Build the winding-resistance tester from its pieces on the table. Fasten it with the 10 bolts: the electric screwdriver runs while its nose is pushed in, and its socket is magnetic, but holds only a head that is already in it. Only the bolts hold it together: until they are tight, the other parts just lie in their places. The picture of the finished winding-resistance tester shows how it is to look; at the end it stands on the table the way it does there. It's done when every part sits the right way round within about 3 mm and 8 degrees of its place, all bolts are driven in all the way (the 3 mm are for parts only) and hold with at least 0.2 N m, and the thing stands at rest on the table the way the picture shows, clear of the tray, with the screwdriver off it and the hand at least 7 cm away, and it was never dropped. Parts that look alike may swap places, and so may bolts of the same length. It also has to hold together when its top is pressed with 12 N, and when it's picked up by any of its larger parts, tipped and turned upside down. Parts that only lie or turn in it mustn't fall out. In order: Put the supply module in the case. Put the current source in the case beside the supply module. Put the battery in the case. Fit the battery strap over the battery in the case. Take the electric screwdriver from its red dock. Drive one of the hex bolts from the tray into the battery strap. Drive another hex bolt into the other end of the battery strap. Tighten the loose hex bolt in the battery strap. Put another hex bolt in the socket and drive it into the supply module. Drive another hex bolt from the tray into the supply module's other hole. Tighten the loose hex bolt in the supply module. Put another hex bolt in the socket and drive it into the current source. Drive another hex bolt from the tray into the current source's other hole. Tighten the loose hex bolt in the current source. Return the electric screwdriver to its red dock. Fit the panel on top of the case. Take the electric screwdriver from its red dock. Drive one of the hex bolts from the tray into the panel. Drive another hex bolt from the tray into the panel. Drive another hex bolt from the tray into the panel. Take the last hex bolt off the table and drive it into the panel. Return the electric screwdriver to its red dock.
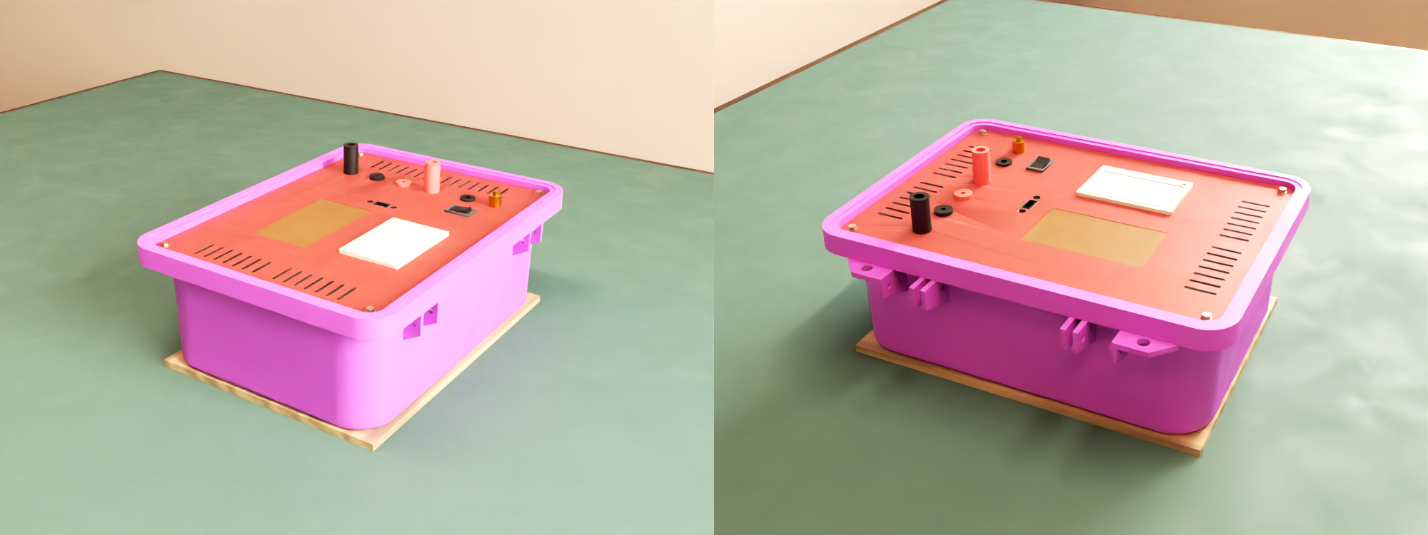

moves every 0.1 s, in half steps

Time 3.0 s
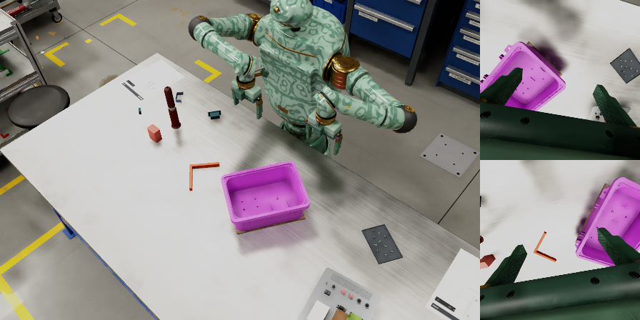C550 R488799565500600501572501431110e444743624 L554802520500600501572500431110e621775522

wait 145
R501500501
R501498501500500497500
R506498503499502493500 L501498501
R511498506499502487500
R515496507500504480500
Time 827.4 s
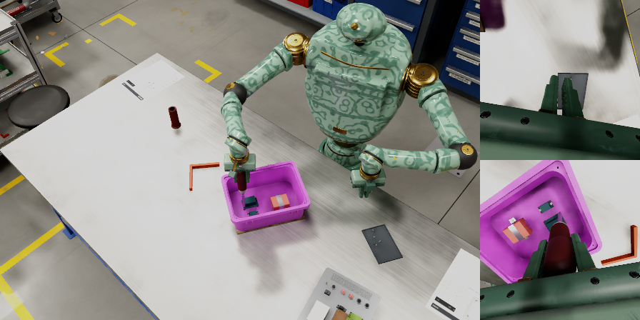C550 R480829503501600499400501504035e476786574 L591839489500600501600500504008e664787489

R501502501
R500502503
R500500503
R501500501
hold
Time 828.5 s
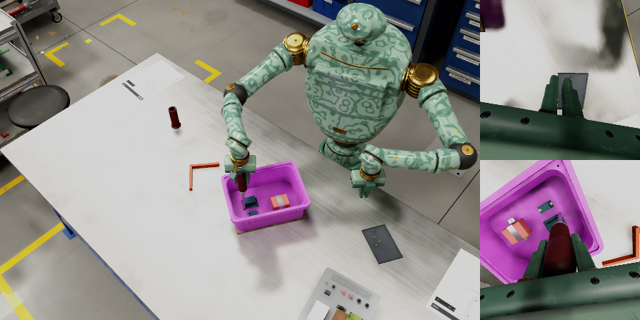C550 R480832503501600499400501504035e476787575 L592839489500600501600500504008e664787489

R499498501
R499500501
R501500501
R501500501
R503500503
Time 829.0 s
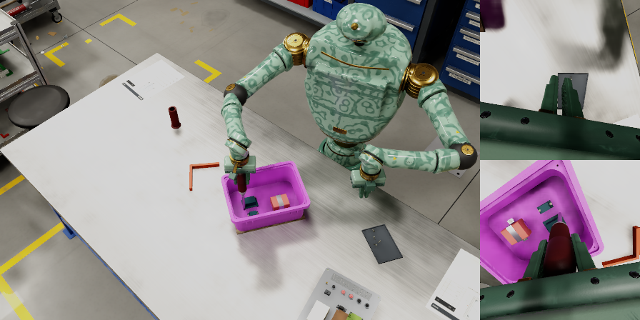C550 R480832503501600499400501504035e476787575 L591839489500600501600500504008e664787489

R501500501
R501500501
R501500501
R501502501
hold
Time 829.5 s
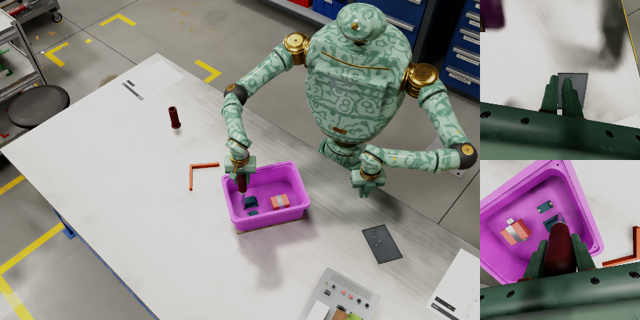C550 R480833503500600499400500504035e476788575 L592839489500600501600500504008e664787489

R500496500
hold
hold
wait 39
R501498501
R500498500
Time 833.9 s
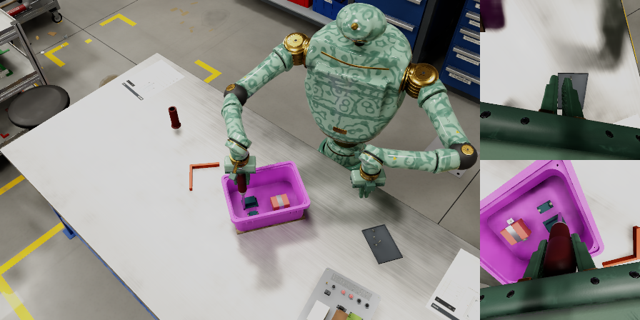C550 R480833503501600499400501504035e476788575 L592839489500600501600500504008e664787489

hold
R501498499
R504498499
R504498501
R504498504
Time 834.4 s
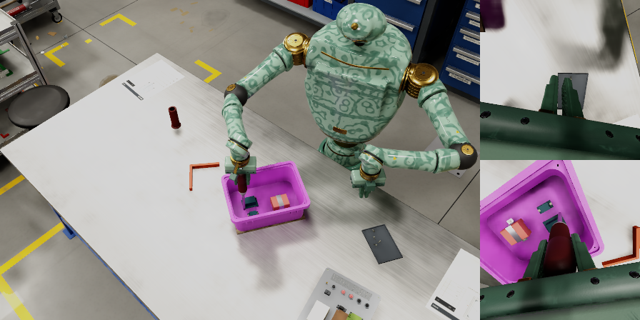C550 R480833503500600499400500504035e477788575 L592839489500600501600500504008e664787489

R500498506
R499500504
R496498501
R496498499
R497498497
